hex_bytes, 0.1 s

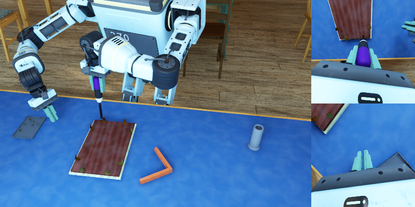R -453 820 1025, 32 94 -15, -60 7 -79, 7. L -241 670 1038, -1 100 2, -92 -1 40, 32. Base. Camera 878, 0 59 81, 100 0 0

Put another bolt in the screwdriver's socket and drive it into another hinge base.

70B86C7DF7BC724860EBE7F980980B811802814FFD800800800
